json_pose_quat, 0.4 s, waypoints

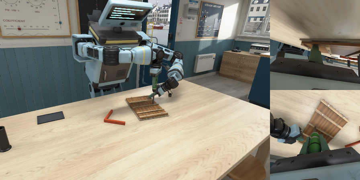R 435 107 937, 0 0 -100, 50 -86 0, 30. L 326 167 790, -54 -55 -63, 71 -70 0, 0. Base. Camera 1241 -632 1321, -76 54 -37, 57 82 3
{"right": {"position": [0.435, 0.107, 0.937], "rotation": [0.001, 0.966, 0.260, -0.002], "gripper": 0.030}, "left": {"position": [0.326, 0.167, 0.790], "rotation": [0.166, 0.834, 0.347, -0.395], "gripper": 0.000}, "base": [0.000, 0.000, 0.000]}

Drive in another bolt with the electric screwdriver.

{"right": {"position": [0.435, 0.107, 0.930], "rotation": [0.000, 0.966, 0.260, -0.001], "gripper": 0.000}, "left": {"position": [0.325, 0.168, 0.784], "rotation": [0.162, 0.836, 0.348, -0.392]}}
